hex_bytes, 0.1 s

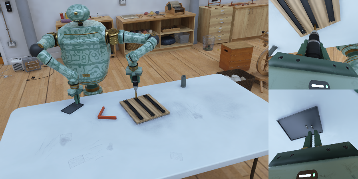R -473 849 1497, 0 100 0, 60 0 80, 9. L -29 716 1528, 6 96 26, -97 -1 25, 37. Base. Camera 893, -2 46 89, 100 5 0

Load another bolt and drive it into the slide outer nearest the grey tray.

8017FF81B8008007B9D4D800800800800800800C0A800800800
